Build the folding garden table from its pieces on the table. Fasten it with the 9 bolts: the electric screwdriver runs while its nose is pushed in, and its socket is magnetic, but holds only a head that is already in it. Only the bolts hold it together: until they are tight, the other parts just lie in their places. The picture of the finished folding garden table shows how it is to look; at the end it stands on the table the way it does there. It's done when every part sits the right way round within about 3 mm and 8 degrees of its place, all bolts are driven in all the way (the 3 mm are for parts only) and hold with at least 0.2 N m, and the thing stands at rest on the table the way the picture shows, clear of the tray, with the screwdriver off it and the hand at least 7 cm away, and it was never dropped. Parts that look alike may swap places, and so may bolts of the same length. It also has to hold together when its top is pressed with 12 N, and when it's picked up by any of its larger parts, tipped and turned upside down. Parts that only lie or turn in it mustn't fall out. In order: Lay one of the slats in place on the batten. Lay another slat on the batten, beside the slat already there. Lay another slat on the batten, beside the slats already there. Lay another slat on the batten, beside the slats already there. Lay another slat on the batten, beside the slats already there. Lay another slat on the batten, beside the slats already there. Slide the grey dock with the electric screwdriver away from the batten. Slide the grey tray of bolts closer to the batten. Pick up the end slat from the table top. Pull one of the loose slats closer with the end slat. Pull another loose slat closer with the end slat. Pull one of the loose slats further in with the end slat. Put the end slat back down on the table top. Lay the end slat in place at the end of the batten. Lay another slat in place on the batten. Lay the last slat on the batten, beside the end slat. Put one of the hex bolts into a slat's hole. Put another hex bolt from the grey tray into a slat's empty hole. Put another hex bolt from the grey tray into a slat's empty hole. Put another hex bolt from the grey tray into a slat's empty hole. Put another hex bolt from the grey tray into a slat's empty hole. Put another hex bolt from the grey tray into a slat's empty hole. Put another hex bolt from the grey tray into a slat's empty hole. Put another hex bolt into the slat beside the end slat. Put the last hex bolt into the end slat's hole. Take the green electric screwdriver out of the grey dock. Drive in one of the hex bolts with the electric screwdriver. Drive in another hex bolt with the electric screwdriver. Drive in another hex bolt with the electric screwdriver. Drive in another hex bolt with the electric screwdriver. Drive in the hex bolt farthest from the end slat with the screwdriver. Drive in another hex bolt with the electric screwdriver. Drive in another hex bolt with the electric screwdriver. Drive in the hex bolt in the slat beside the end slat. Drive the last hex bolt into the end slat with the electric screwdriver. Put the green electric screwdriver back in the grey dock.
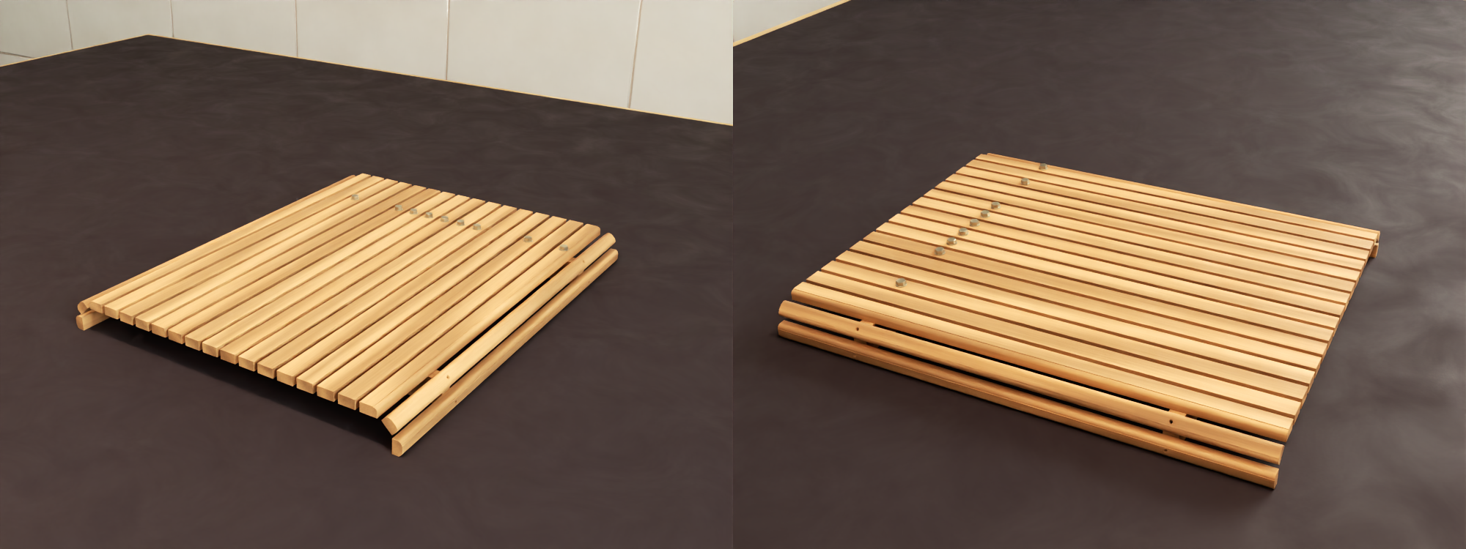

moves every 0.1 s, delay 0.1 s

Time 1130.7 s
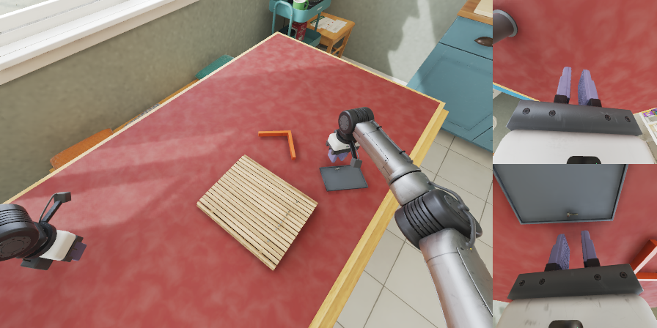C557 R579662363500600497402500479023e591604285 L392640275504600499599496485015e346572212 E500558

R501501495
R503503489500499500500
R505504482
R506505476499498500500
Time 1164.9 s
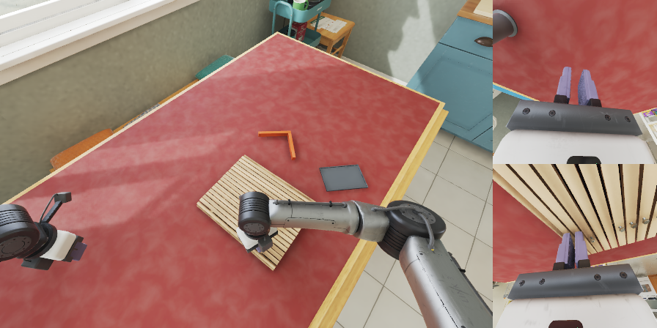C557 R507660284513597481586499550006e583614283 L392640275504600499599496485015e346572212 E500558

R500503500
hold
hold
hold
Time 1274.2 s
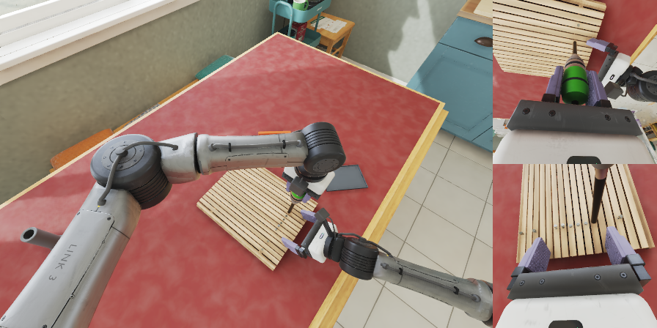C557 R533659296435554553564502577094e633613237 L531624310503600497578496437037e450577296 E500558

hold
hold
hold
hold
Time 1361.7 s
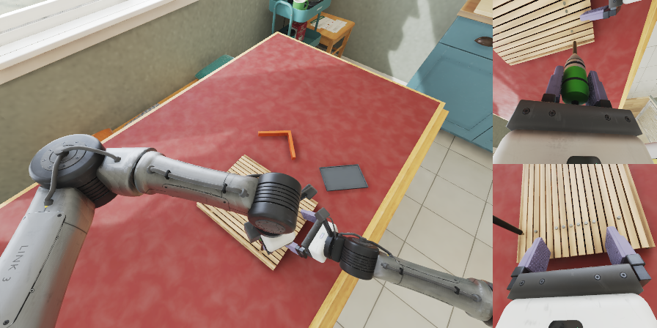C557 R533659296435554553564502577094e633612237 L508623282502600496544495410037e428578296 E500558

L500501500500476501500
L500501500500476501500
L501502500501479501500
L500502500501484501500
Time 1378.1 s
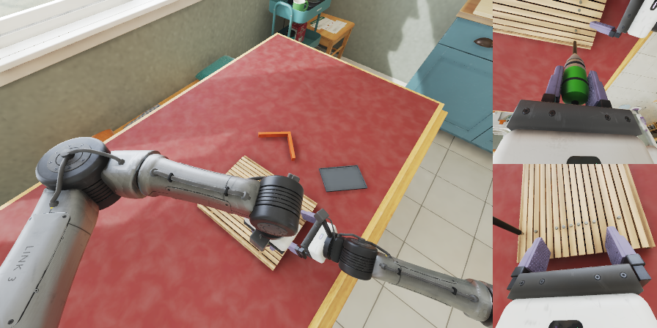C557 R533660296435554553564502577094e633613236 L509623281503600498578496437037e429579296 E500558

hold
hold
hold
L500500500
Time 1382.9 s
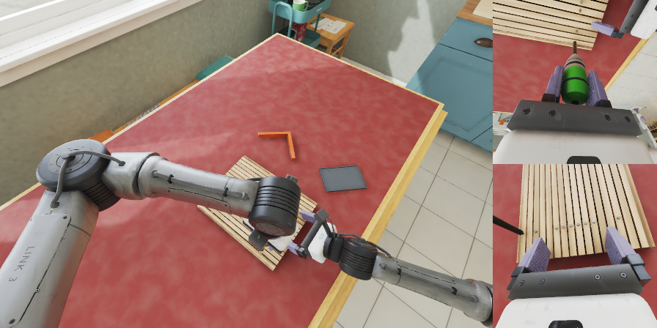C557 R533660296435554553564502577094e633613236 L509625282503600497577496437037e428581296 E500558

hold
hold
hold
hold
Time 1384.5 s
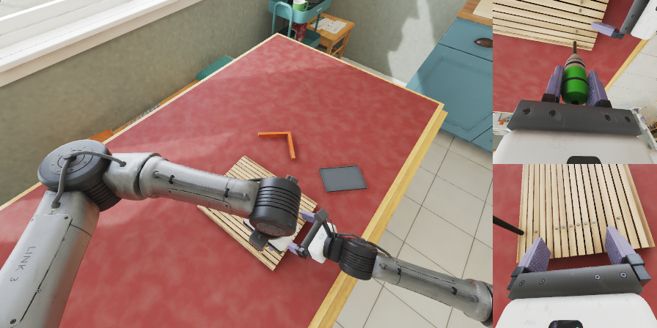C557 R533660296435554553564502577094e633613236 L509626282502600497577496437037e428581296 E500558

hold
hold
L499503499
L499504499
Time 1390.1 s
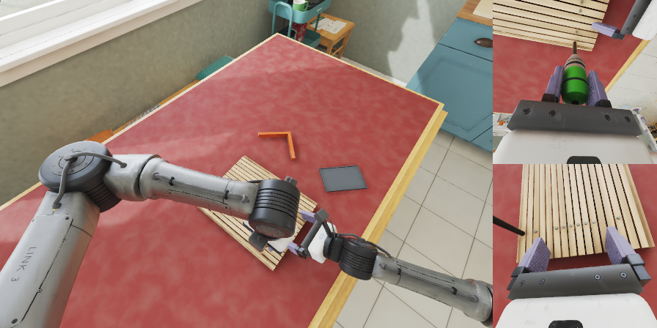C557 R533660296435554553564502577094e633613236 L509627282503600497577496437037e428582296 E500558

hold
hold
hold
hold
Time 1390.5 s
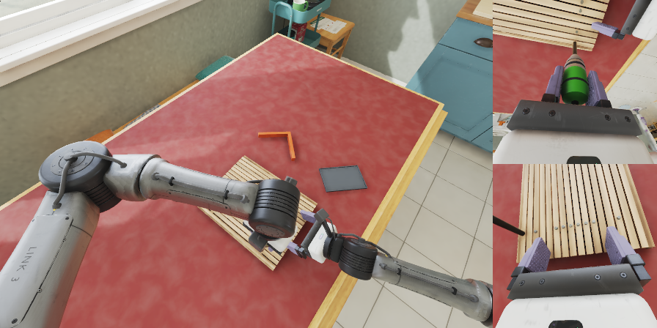C557 R533660296435554553564502577094e633613236 L509627282503600497577496437037e428582296 E500558

hold
hold
hold
hold
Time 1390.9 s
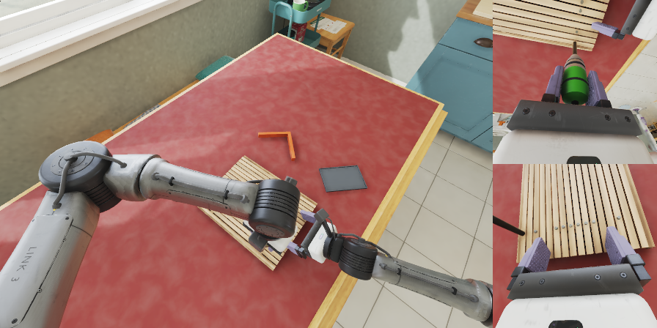C557 R533660296435554553564502577094e633613236 L509627282503600497577496437037e428582296 E500558

hold
hold
hold
hold
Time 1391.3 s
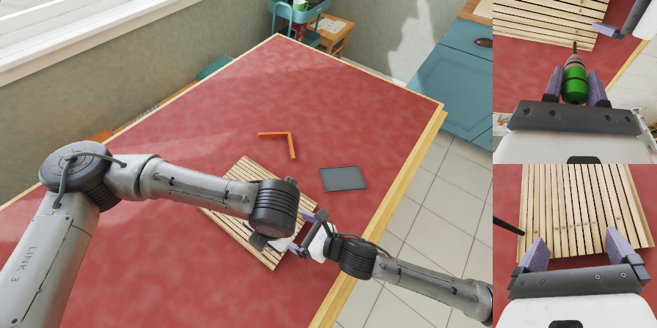C557 R533660296435554553564502577094e633613236 L509627282503600497577496437037e428582296 E500558

hold
hold
hold
hold
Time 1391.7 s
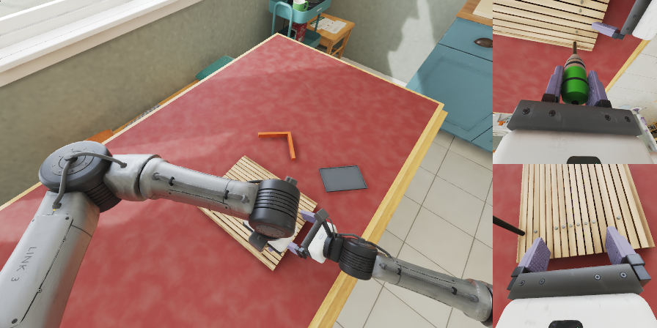C557 R533660296435554553564502577094e633613236 L509627282503600497577496437037e428582296 E500558

hold
hold
hold
hold
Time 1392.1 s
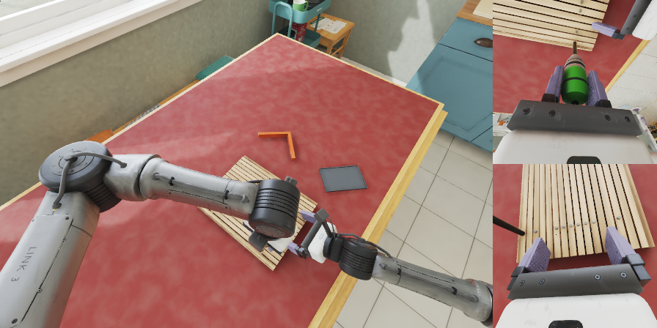C557 R533660296435554553564502577094e633613236 L509627282503600497577496437037e428582296 E500558

hold
hold
hold
hold
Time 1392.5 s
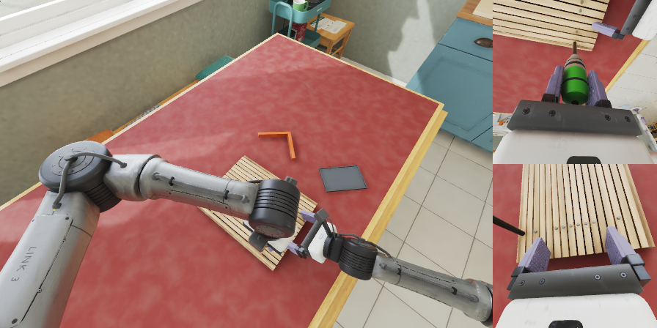C557 R533660296435554553564502577094e633613236 L509627282503600497577496437037e428582296 E500558

hold
hold
hold
hold
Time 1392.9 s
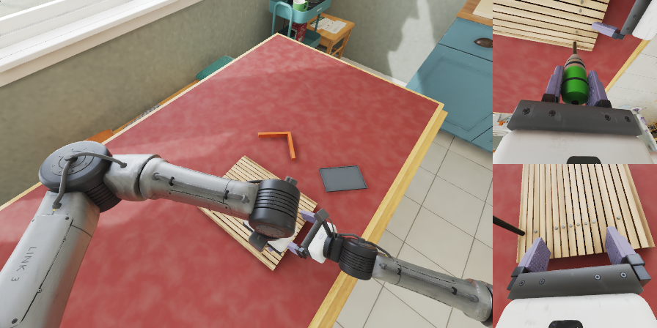C557 R533660296435554553564502577094e633613236 L509627282503600497577496437037e428582296 E500558

hold
hold
hold
hold
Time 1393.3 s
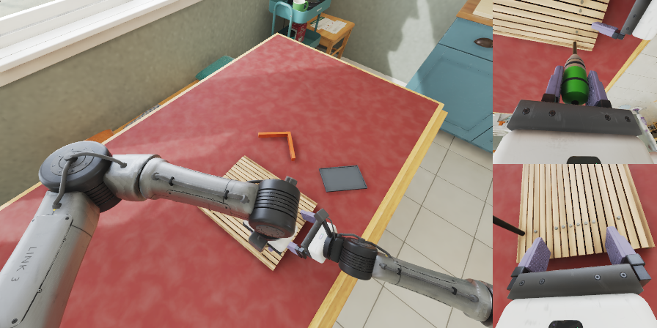C557 R533660296435554553564502577094e633613236 L509627282503600497577496437037e428582296 E500558

hold
L499502500
L499499500
L500495499
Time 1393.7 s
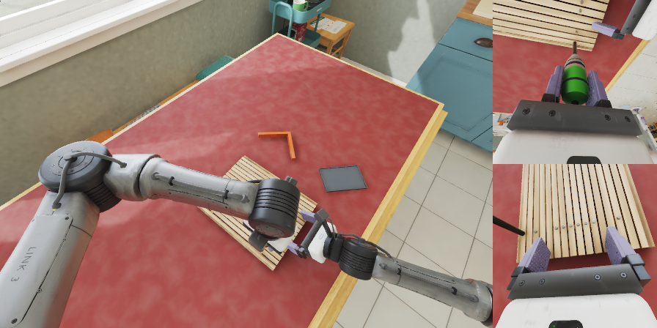C557 R533660296435554553564502577094e633613236 L509627282503600497577496437037e428582296 E500558

L500490499
L500481499
L500472500
L500466501
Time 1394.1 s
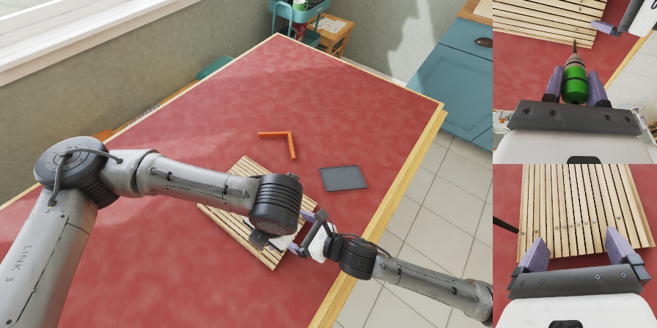C557 R533660296435554553564502577094e633613236 L509621282502600497578496437037e428579296 E500558

L500463501
R500498500 L500468500
R501493499 L501477500
R505483496 L501487500
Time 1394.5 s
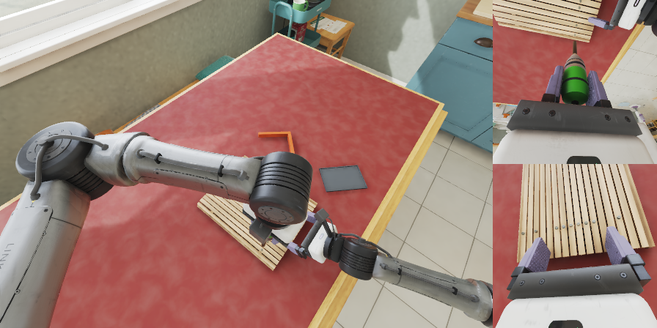C557 R533660296435555553564502577094e633613236 L509608282502600497577496437037e429571297 E500558

R509475493
R514468490
R516463487
R518461485
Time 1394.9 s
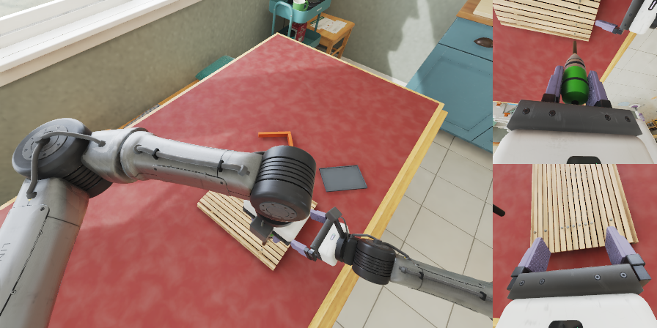C557 R538649293435555553564502577094e638606235 L509605282502600497577496437037e429569297 E500558

R517462485
R514471489
R509481493
R504491497
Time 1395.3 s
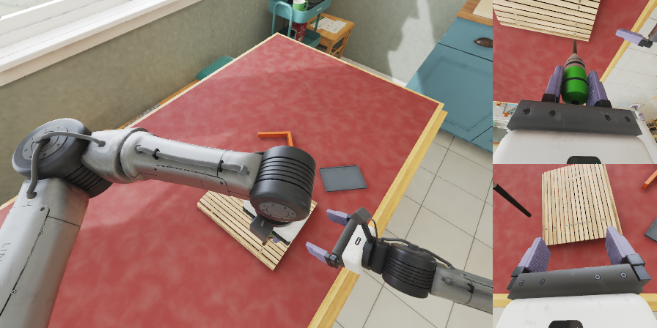C557 R544635287435555553564502577094e644592228 L509606282502600497577496437037e429569297 E500558

hold
hold
hold
hold
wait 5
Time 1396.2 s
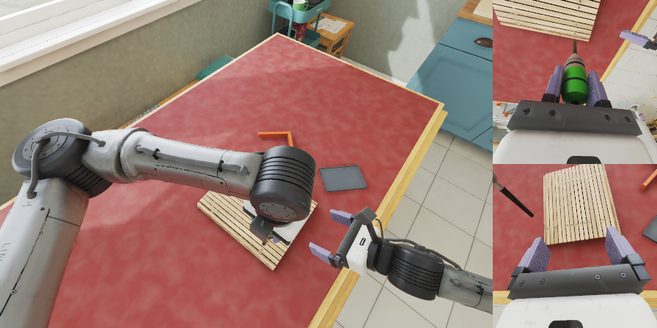C557 R545633287435555553564502577094e646589227 L509606282502600497578496437037e429569297 E500558

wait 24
E501500
E513499
E538498
E572496
E605495
E631493
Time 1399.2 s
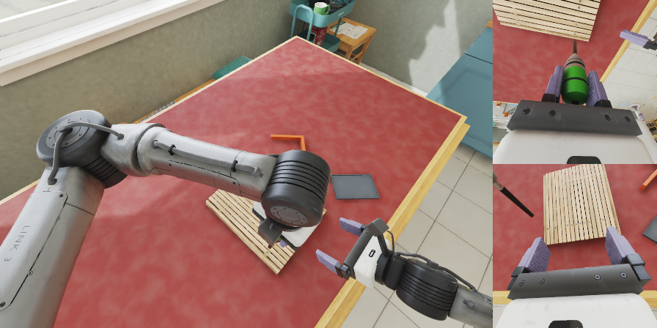C557 R549633283439555558570502571094e644589215 L513606281502600497572496431037e435569302 E507557

E647492
E652492
E646493
E627494
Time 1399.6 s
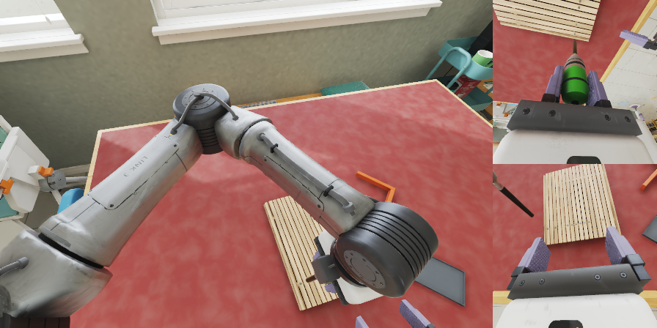C556 R570638242478555581597502525094e617594135 L538610259500600496526496404037e482574318 E540555

E598495
E562497
hold
hold
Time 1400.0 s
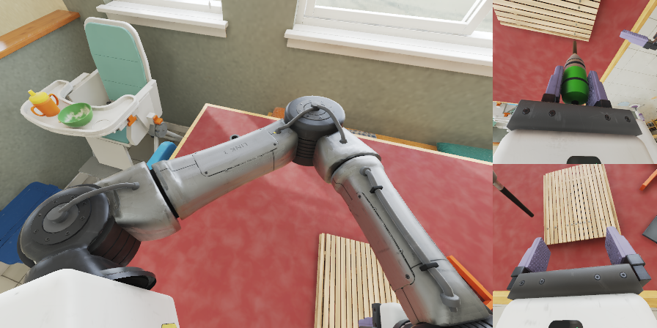C555 R567635209521555581596502474094e554591092 L548608240498600497475496403037e529571318 E567554

hold
hold
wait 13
L500499501
L500498507
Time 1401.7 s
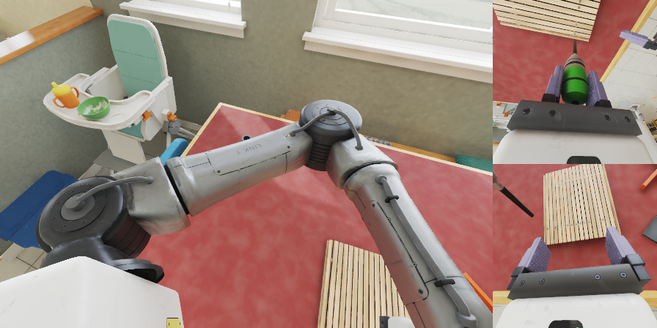C554 R565635204528555579594502466094e543591089 L548608236498600497467496406037e536571316 E569554

L501497514500501500500
L502495525500502500500
L503494534500503500500
L503492545500505500500
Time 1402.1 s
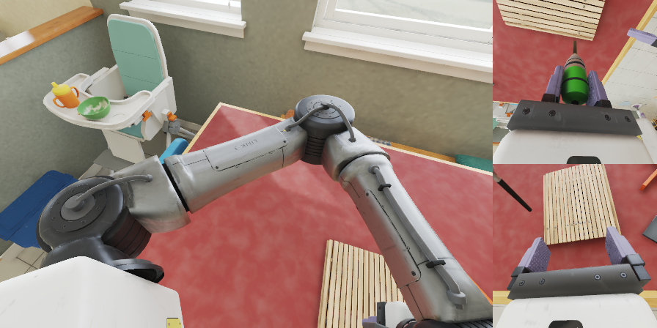C554 R565635204528555579594502466094e543591089 L549607241498600497465496406037e533571321 E569554

L503492552500506500500
L501492554500505500500
L500492553500505500500
L498492553500505500500e463495536
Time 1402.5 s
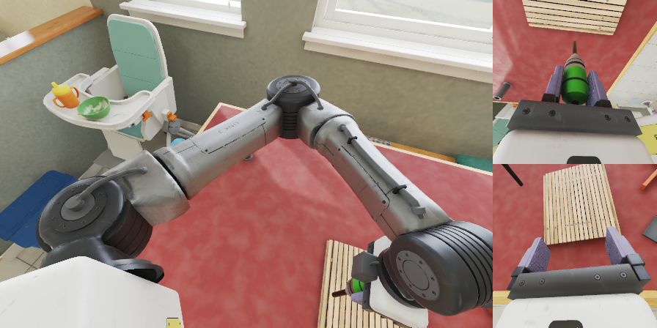C554 R565635204528555579594502466094e543591089 L550604262498600496459496409037e521571337 E569554

L497493554501506500500
L495493555501506500500
L493494555500505500500
L491494553500505500500
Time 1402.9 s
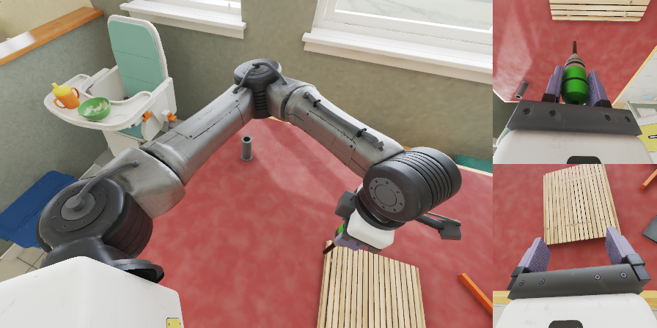C554 R565636204528555579594502466094e543592089 L548602285498600497451496413037e505571352 E569554

L490494551500505500500
L488494552500505500500
L485495554501506500500
L483496555501506500500
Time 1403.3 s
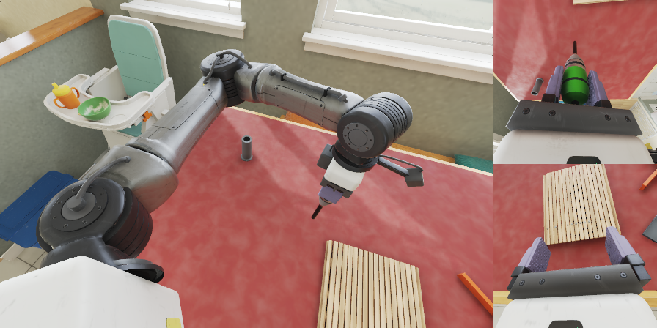C554 R565636204528555579594502466094e543592089 L544600307498600496445496417037e486571362 E569554

L482496554500506500500
L480497551500505500500
L478498549500505500500
L476498549500505500500
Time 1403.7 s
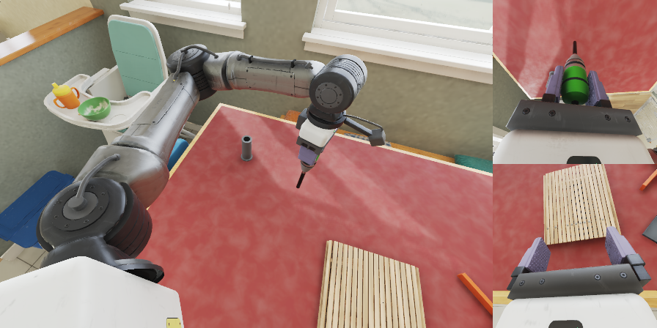C554 R565636204528555579594502466094e543592089 L537599329498600497438496422037e467571367 E569554

L473498550501506500500
L471499550501506500500
L471501549500506500500
L470501546500505500500
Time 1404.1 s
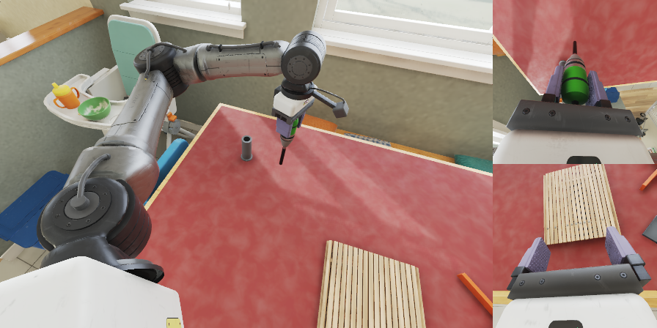C554 R565636204528555579594502466094e543592089 L525599350498600497431496427037e448571369 E569554

L469501543500505500500
L467501542501505500500
L466501541501505500500
L469501536500505500500
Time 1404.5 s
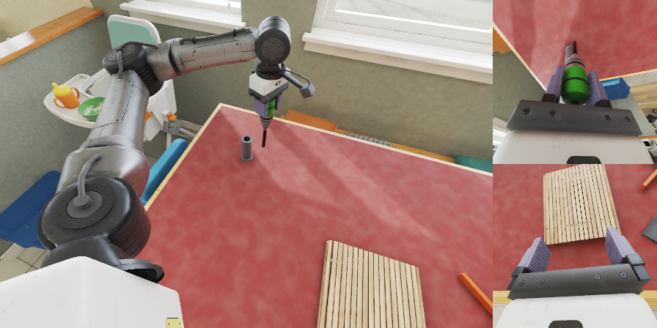C554 R565636204528555579594502466094e543592089 L512600369498600497426496433037e433570367 E569554

L475501530500504500500e480501494
L482500522500503500500
L488500515
L494499508
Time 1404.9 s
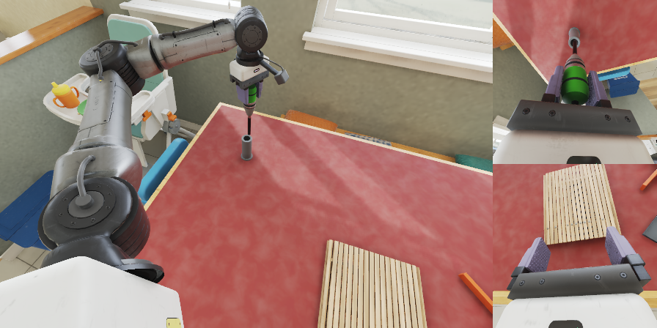C554 R565635204528555579594502466094e543591089 L501599382498600497422496438037e423569364 E569554

hold
hold
hold
hold
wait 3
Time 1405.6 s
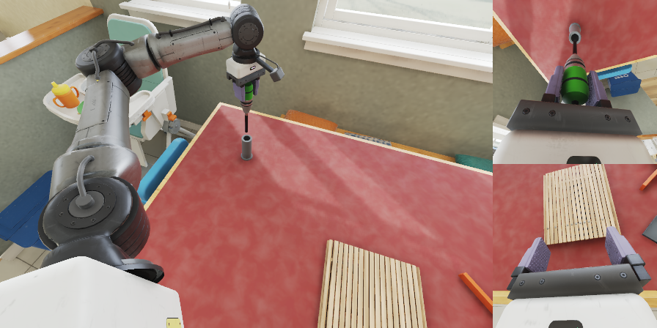C554 R565635204528555579594502466094e543591089 L500599384497600497422496438037e422568364 E569554

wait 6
L500500500
L500502500
L500507500
L501514501
L501520501
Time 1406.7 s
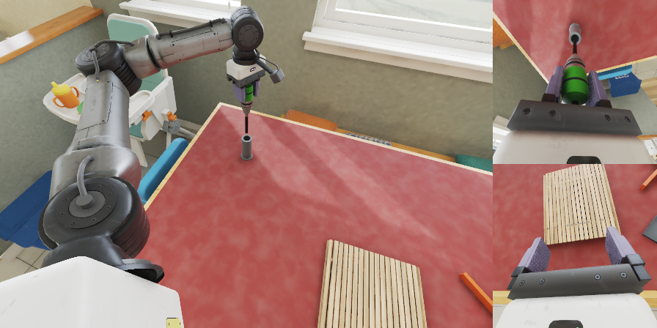C554 R565635204528555579594502466094e543591089 L500601384497600497422496438037e422569364 E569554

L500524500
L499528500
L499529501
L500530501500501500500
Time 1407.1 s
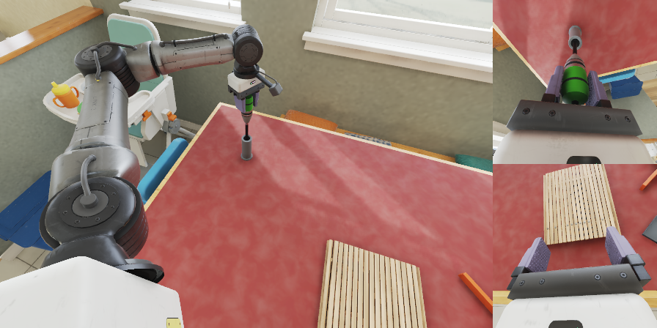C554 R565635204528555579594502466094e543591089 L500611384498600497422496438037e421569364 E569554

L500529500
L500528500
L500522500
L500517500
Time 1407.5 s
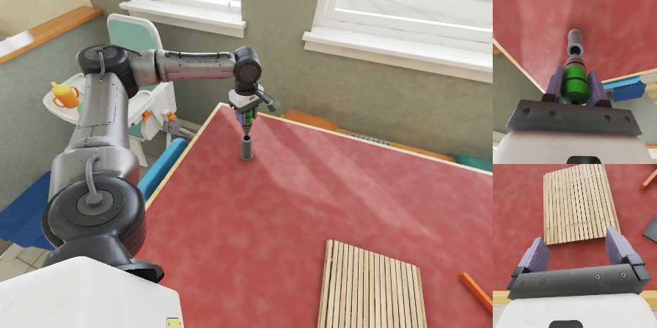C554 R565635204528555579594502466094e543591089 L500626384497600497421496438037e422570364 E569554

L500512500
L500510500
L500507500
L500504501
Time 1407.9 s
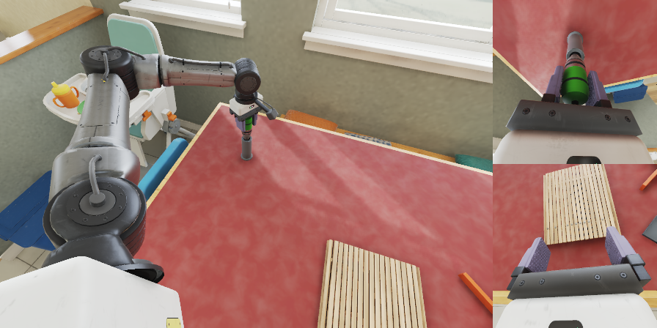C554 R565635204528555579594502466094e543591089 L500631384498600497421496438037e422570364 E569554

L500502501
L500501501
hold
hold
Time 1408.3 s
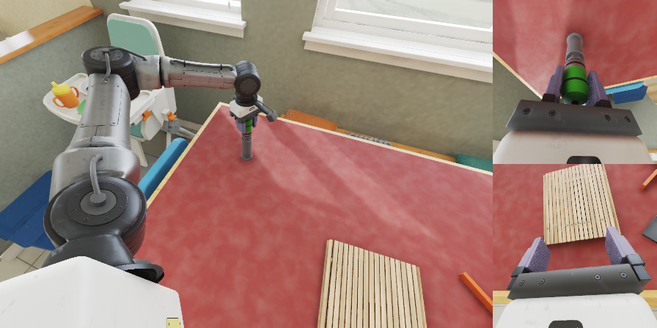C554 R565635204528555579594502466094e543591089 L500632384498600497421496438037e422571364 E569554

hold
hold
hold
L500500502501500500519
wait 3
L500500501
hold
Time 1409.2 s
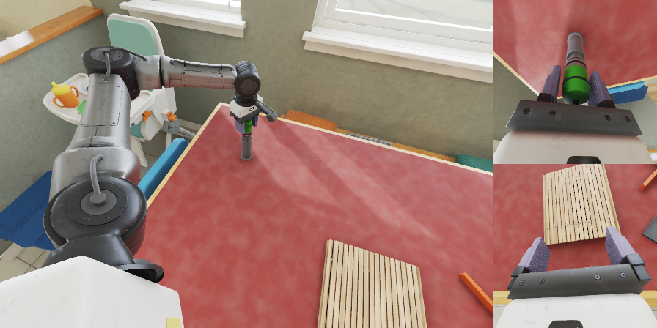C554 R565635204528555579594502466094e543591089 L500632384498600497421496438049e422571364 E569554

L500500499
L500496500
L500490500
L500483500
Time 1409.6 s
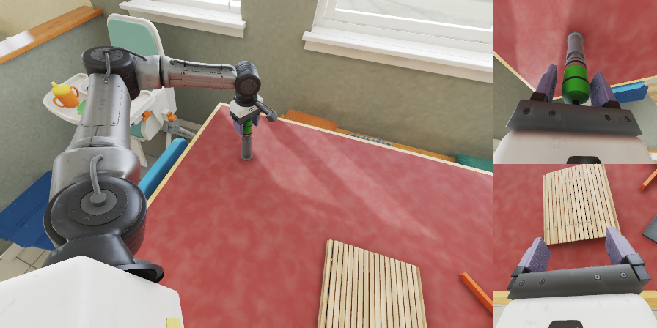C554 R565635204528555579594502466094e543591089 L500632384498600497421497438056e422571364 E569554

L500476500
L500469500
L500465500
L500466500
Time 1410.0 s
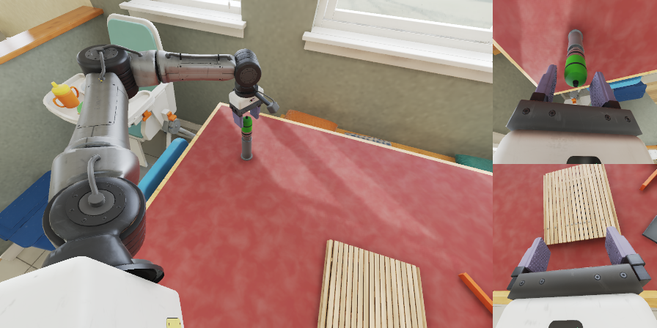C554 R565635204528555579594502466094e543591089 L500622384498600498421497438056e421569364 E569554

L500470500
L500477500
L500484500
L500492500
